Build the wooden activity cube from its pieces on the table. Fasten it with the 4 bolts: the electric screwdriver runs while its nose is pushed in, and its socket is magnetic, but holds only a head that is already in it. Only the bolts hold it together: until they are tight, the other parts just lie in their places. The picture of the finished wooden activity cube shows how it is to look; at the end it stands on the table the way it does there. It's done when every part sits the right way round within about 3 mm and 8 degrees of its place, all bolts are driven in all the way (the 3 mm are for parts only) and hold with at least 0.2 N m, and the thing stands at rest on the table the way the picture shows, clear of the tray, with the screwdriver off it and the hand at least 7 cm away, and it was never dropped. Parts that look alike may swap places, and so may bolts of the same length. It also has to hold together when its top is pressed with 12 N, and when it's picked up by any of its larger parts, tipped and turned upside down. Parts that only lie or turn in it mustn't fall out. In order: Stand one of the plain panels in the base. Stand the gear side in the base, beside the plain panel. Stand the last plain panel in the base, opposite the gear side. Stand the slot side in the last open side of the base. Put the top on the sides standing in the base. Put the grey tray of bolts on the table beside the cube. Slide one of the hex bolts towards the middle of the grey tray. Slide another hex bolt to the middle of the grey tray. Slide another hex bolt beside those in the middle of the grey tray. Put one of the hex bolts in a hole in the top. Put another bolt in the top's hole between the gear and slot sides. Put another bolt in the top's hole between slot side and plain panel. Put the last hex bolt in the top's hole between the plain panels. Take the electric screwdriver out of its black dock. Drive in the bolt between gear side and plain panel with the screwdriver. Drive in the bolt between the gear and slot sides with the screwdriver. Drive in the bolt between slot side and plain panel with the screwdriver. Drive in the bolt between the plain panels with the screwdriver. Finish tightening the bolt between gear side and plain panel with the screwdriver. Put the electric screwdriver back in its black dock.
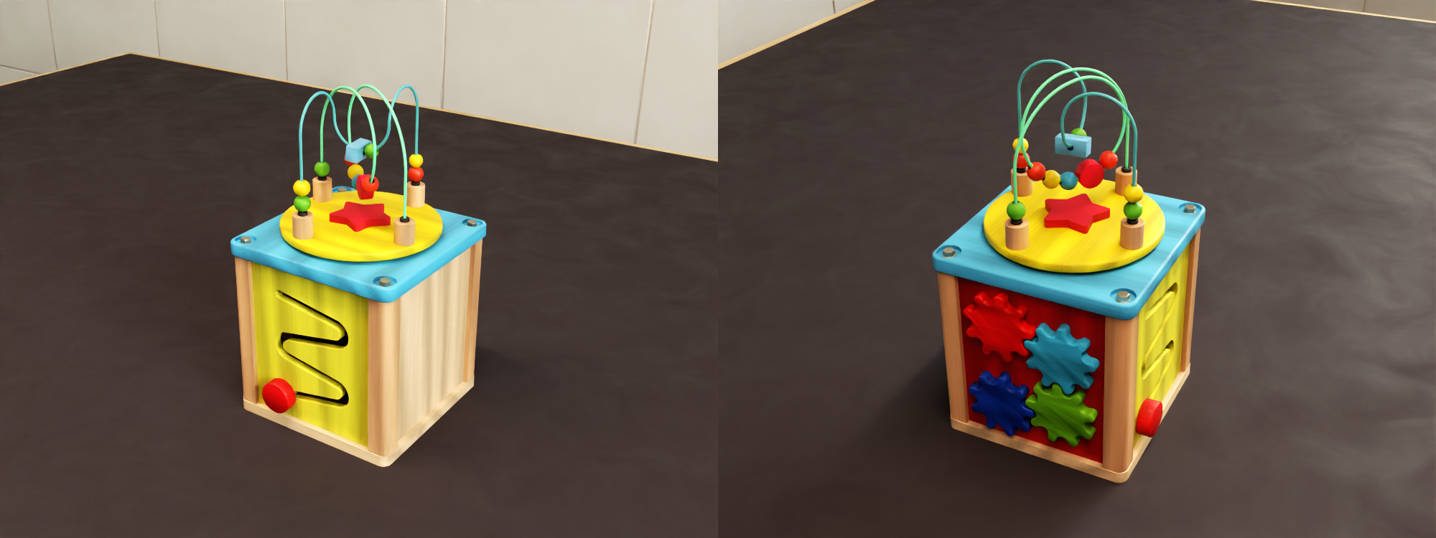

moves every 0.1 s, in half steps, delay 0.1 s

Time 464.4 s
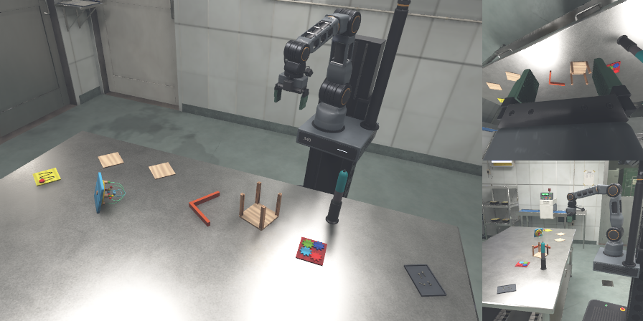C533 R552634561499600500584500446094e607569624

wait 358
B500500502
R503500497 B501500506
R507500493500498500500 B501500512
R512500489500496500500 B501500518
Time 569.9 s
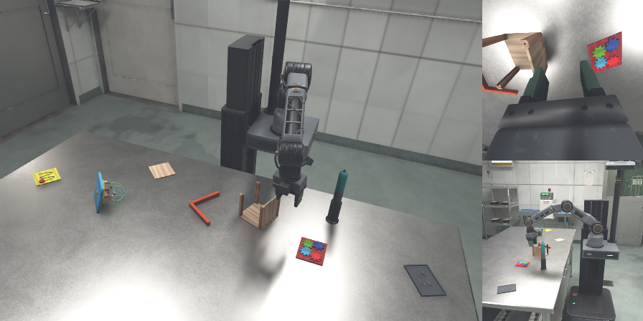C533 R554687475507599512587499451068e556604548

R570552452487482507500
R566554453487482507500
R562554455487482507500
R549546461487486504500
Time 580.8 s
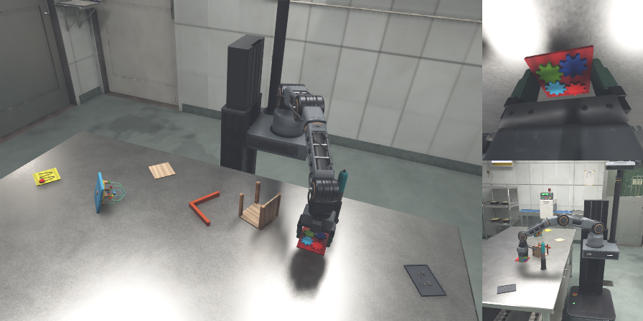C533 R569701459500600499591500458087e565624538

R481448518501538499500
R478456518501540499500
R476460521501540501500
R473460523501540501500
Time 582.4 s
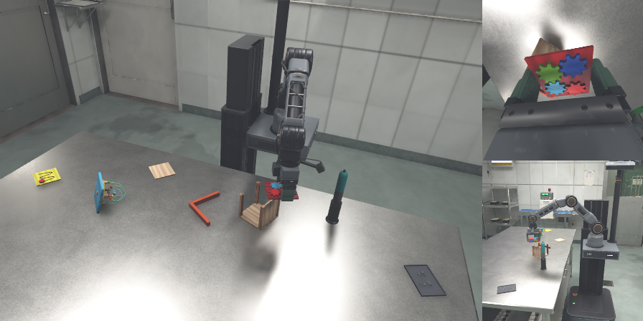C533 R542675482500600499500499400087e554591559

R467492529501540501500
R467496526501540501500
R470500526500538500500
R474502525500538500500
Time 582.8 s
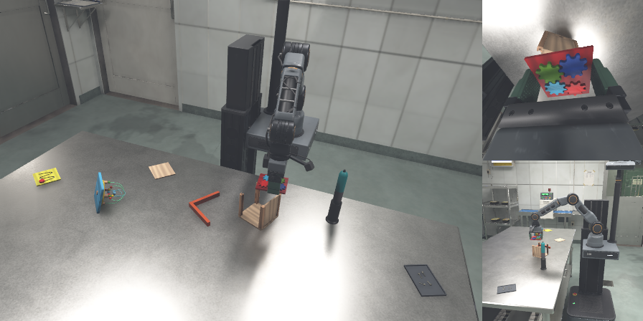C533 R535674488500600500471500404087e551587563

R476506521500540500500
R477510519501540501500
R478520518500538500500
R481532515500536500500
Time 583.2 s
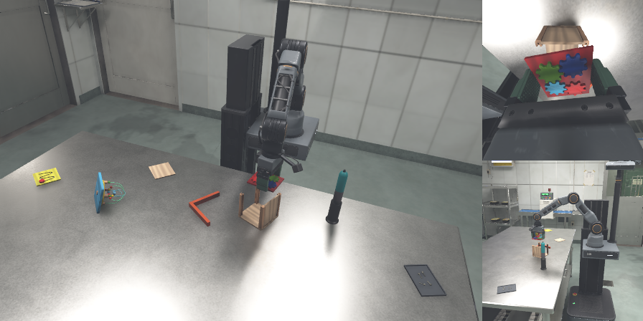C533 R530677493500600499442499418087e549586565

R486544511500524500500
R493550507500512500500
R499548504
R501542501
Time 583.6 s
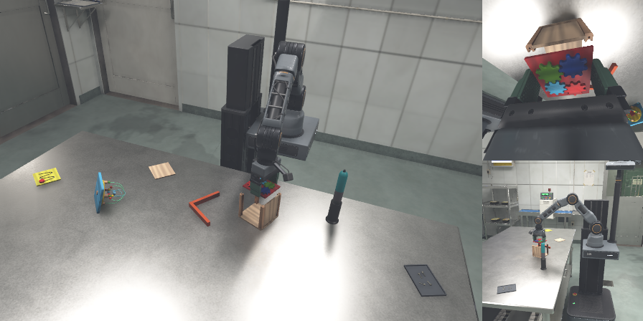C533 R528686494500600500435500424087e548589562

R500526500
R500510500
hold
hold
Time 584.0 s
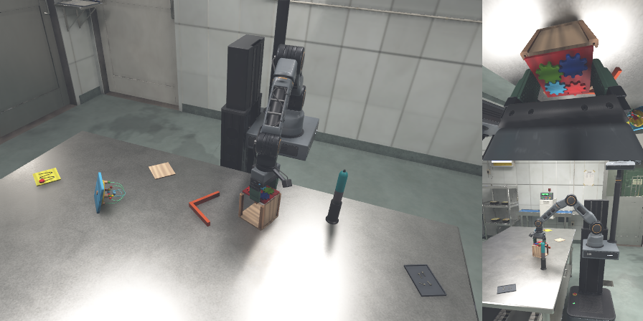C533 R528690494500600500435500424087e547591561

hold
hold
hold
hold
hold
R500500500
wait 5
R500500500
R500504500
R500506500
R500508500
R499506501
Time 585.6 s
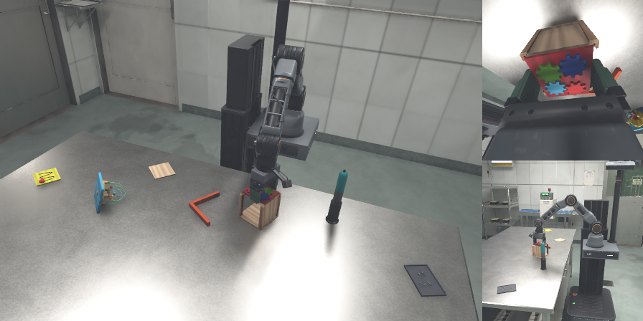C533 R528691494500600500435500424087e547591560

hold
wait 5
R501500499500500500514
hold
R500500500
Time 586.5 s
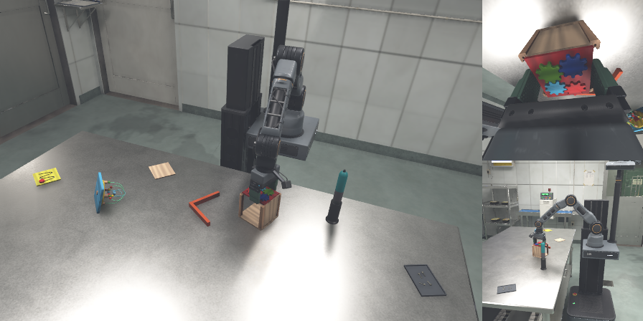C533 R528691494500600500435500424087e547591560

hold
hold
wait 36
R500498500500500500460
R500478500500500500460
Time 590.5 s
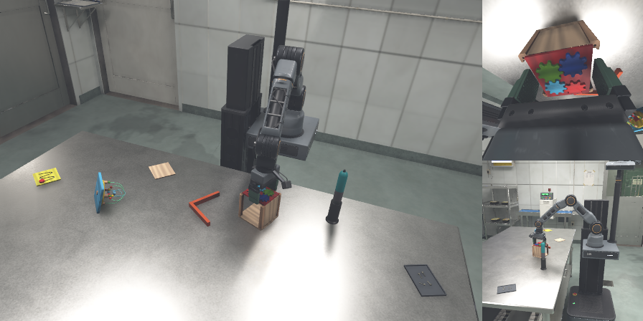C533 R528691494500600500435500424094e547591560

R500456500500502500460
R499442504499508493500
R496442510499514484460
R496454513499518476460
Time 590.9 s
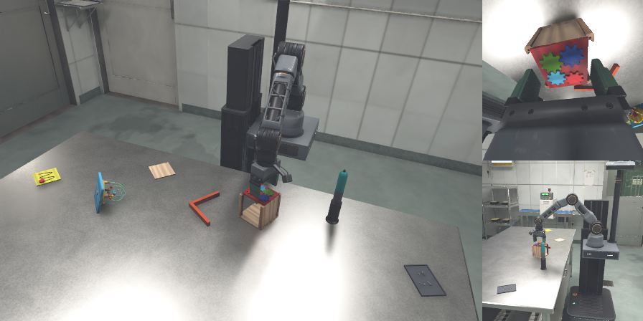C533 R528681495505600499431503427073e547587565

R496470513498522472460
R496484513498524469500
R495486515498526469500
R495490515498526469500
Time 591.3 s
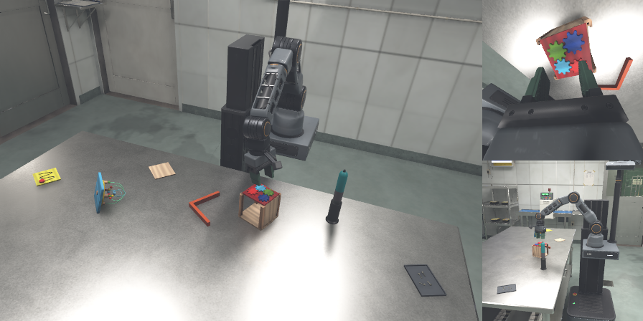C533 R527676498523597495423515438042e543585568

R494492517496524470500
R491494517496524470500
R491496517498526469500
R490498518498524469500
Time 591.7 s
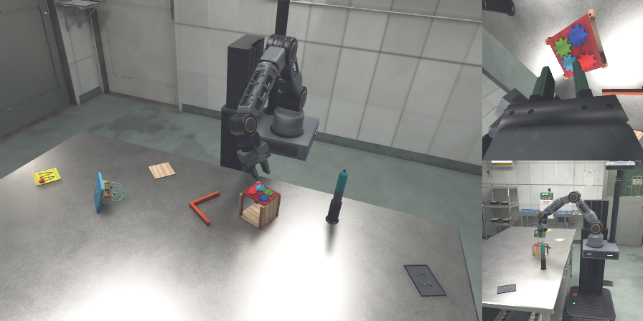C533 R526675501542590487418532452033e538585571

R490500521498524469500
R490500521496524470500
R490502521496526470500
R490504521498526469500
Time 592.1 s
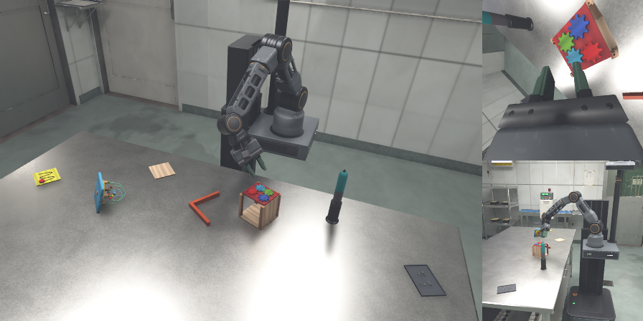C533 R523675505558578476420549466033e533585574

R488506520498524469500
R487508518498524469500
R488510517496524470500
R488510517496526470500
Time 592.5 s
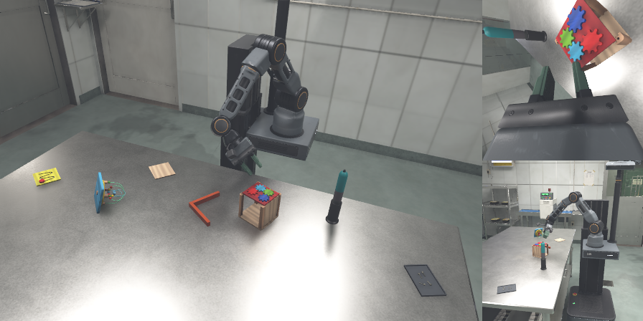C533 R521676510569562463428566479033e527588575

R488510517498526469500
R488512514498524469500
R488512511496524470500
R490514510496524470500
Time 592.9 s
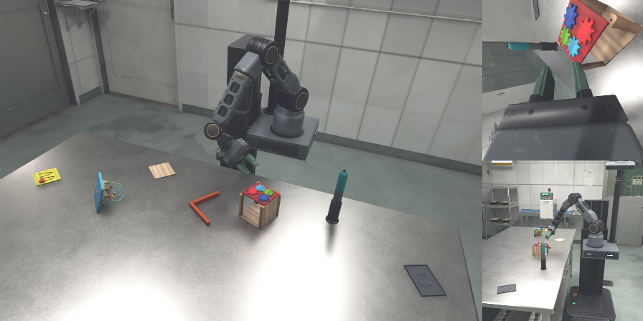C533 R518678513572546448442581490033e521591576

R490514510498526469500
R491516508498526469500
R493514504496524470500
R494514500496524470500
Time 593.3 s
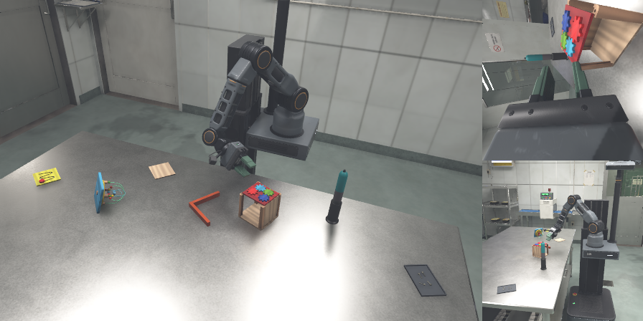C533 R516682515569526433463593497033e516596575

R496516499498524469500
R496518496498526469500
R497520491499526470500
R502522487498524472500
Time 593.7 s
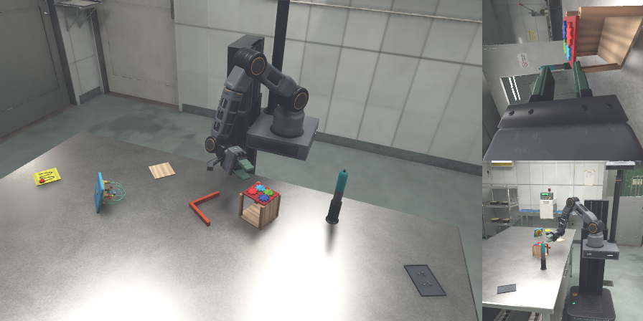C533 R515686514559510420484599501033e511602573

R507526479496522473500
R513524471498516480500
R519520462500510489500
R523512458
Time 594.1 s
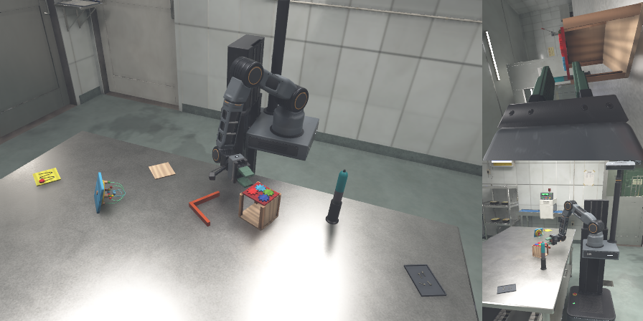C533 R518690508550501413499600501033e511609567

R523504458
R522500462
R520500469
R513500482
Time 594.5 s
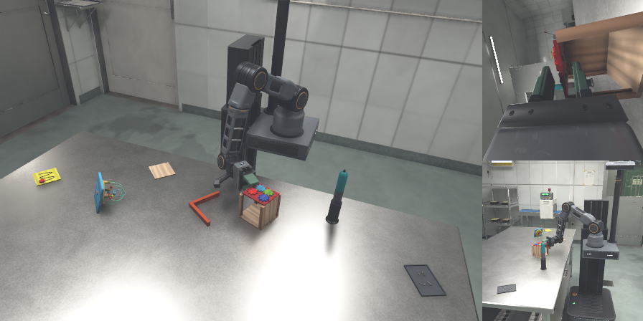C533 R522691500550501413500600501033e515610562

R506500494
hold
hold
hold
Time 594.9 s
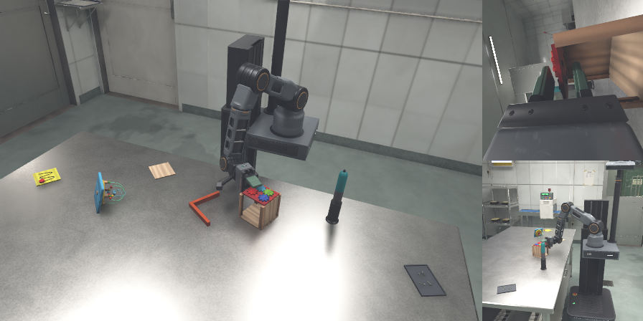C533 R523691499550501413500600501033e516610561

R500500500
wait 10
R499498499
R500496497499500499467
hold
R500500500500500500500
hold
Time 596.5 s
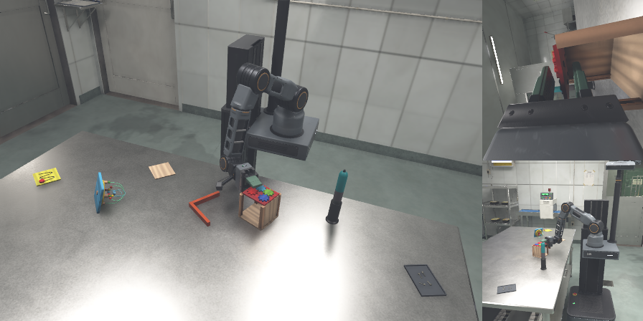C533 R523691498550500413500600500029e516610561

hold
hold
hold
hold
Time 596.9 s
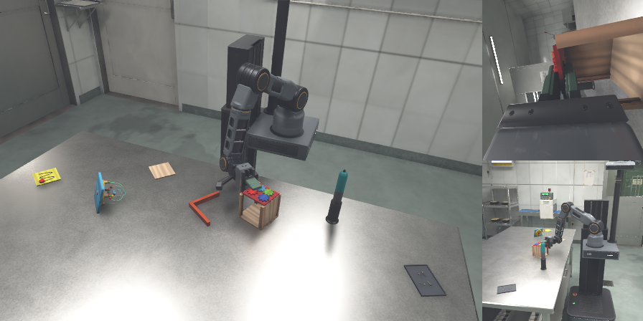C533 R523691499550500413500600500012e516610561

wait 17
R500490500
R501470499
R503450500500496503500
R504438501498490510500
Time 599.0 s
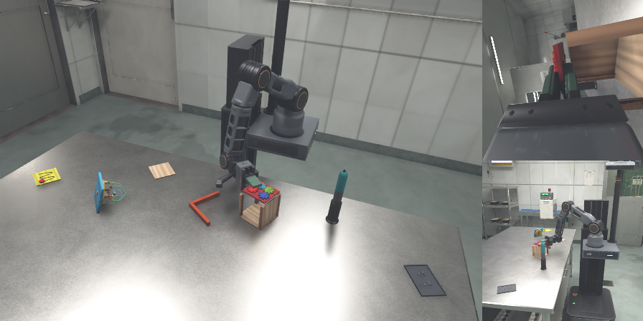C533 R524685498551501414499600501012e518605563

R503440503498484516500
R504454504498480521500
R506464503497476525500
R507470502498474527500
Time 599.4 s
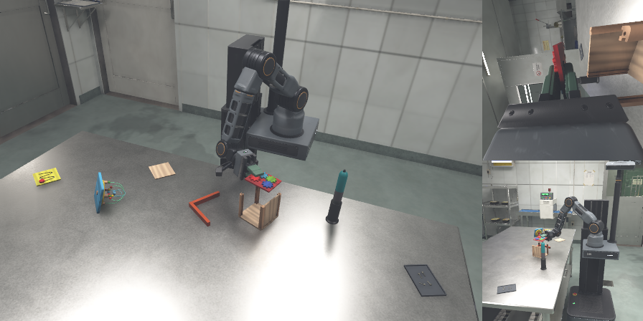C533 R525675499561508421484599498012e522596569

R508472503498472527500
R508474506498472527500
R508474506498474527500
R508474503498474527500
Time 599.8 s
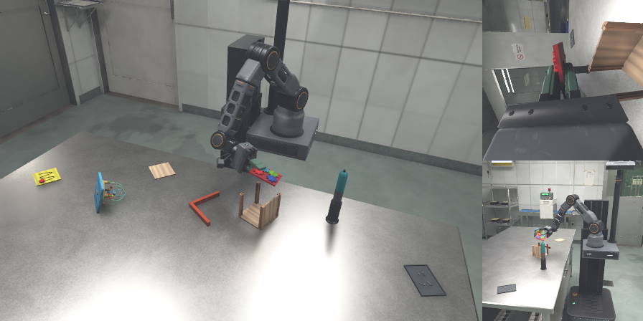C533 R526669500573521435466594492012e525592571

R510476502498474527500
R508478503498474527500
R508478503498474527500
R510480502497474525500
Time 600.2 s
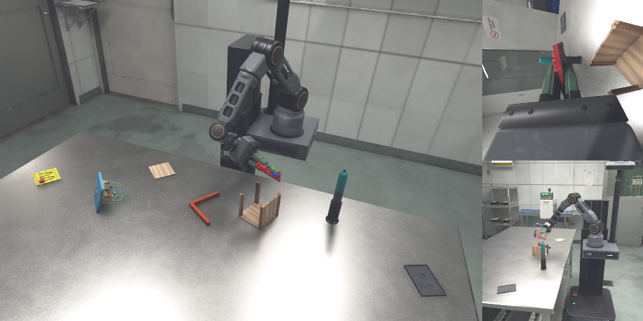C533 R528664501578535449450585482012e528588573

R510484502497474525500
R507486502498472527500
R506486503498474527500
R506488503498474527500
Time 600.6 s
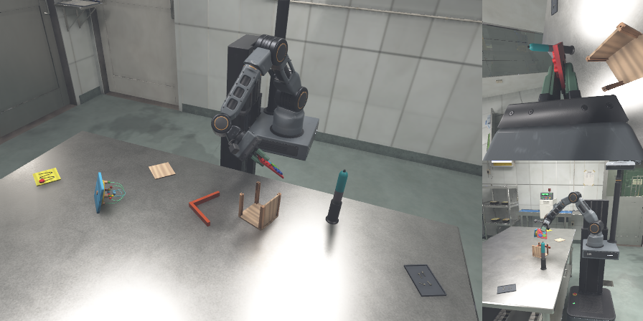C533 R530661501578552465438572468012e532586574

R506492503498474527500
R504494501498474527500
R504496501498474527500
R504498501498474527500
